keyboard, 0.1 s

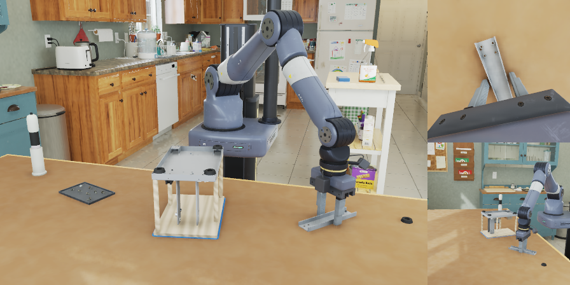R 299 470 934, 0 100 0, 50 0 -86, 48. Base. Camera 484, 0 28 96, 100 0 0

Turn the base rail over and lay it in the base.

> a1
